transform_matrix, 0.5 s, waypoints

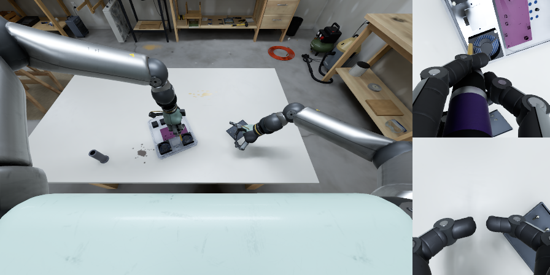R 475 -156 90, 7 54 -84, 99 4 11, 10, tips 0 -15 129, 23 103 129, 0 13 131, -23 103 129. L 502 135 188, 7 -4 -100, 100 1 7, 24, tips 0 9 144, 23 -2 147, 0 -33 146, -23 10 140. Base. Head 0 60. Camera 122 -1 749, 50 0 -87, 0 -100 0
right matrix: -0.088 0.994 0.071 0.475 0.839 0.035 0.543 -0.156 0.537 0.107 -0.837 0.090; gripper: 0.010; thumb: 0.000 -0.015 0.129; index: 0.023 0.103 0.129; middle: 0.000 0.013 0.131; ring: -0.023 0.103 0.129
left matrix: -0.008 0.997 0.072 0.502 0.999 0.011 -0.036 0.135 -0.037 0.071 -0.997 0.188; gripper: 0.024; thumb: 0.000 0.009 0.144; index: 0.023 -0.002 0.147; middle: 0.000 -0.033 0.146; ring: -0.023 0.010 0.140
base: 0.000 0.000 0.000
head: -0.001 1.049

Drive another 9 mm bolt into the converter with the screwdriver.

right matrix: -0.637 0.763 -0.108 0.498 0.722 0.640 0.263 -0.172 0.270 0.090 -0.959 0.082; thumb: 0.000 -0.014 0.129; middle: 0.000 0.012 0.131
left matrix: 0.000 0.998 0.070 0.499 0.999 0.003 -0.038 0.206 -0.038 0.070 -0.997 0.166; gripper: 0.009; thumb: 0.000 -0.010 0.134; index: 0.023 -0.001 0.146; middle: 0.000 -0.006 0.138; ring: -0.023 0.012 0.139
